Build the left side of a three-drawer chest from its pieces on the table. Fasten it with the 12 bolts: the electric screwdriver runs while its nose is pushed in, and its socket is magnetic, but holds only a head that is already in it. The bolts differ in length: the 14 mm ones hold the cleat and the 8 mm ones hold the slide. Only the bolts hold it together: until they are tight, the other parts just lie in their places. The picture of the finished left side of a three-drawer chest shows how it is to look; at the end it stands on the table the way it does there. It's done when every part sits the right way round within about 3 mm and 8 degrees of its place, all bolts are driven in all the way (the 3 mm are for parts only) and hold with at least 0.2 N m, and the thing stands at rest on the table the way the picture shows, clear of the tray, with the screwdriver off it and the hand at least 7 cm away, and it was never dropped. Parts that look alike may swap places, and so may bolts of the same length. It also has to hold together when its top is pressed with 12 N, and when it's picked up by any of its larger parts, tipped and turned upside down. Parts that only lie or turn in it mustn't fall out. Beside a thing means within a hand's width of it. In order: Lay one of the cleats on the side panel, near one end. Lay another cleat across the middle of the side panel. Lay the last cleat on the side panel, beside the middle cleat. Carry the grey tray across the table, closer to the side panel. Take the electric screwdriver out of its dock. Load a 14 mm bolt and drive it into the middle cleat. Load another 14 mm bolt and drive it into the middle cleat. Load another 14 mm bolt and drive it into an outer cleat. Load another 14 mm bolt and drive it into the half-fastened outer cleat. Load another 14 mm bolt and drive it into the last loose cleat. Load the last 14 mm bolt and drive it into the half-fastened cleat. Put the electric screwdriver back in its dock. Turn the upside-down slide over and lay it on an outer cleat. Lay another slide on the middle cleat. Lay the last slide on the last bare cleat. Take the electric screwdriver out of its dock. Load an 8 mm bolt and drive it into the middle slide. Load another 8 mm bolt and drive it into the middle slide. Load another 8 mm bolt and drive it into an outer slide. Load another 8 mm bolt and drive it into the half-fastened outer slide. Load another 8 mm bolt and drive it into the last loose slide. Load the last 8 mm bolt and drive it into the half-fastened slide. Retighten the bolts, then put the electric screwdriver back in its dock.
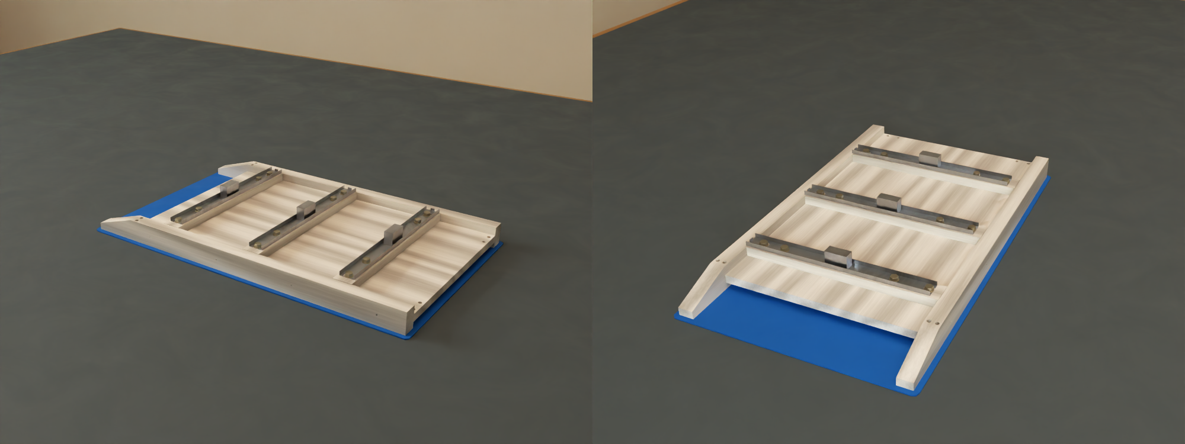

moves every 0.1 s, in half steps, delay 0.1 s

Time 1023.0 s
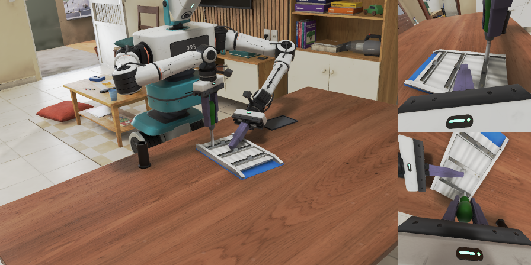C524 R504658627499600499441498419034e435601595 L520680621448547428419502559000e589617727

hold
hold
hold
hold
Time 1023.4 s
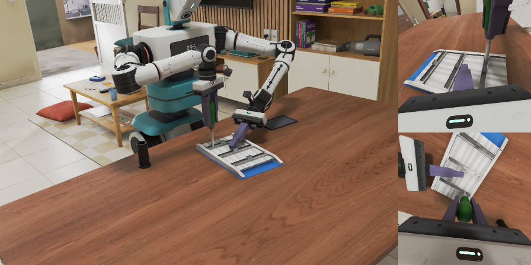C524 R504657627499600499442499419034e435601595 L520680621448547428419502559000e589617727

hold
hold
R500504500
R500500500
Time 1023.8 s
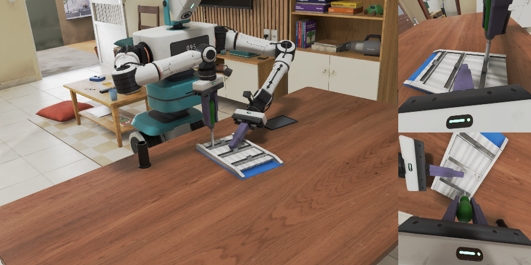C524 R504657627499600499441499419034e435601595 L520680621448547428419502559000e589617727

R500494500
R498490499
R494484498
R482488490
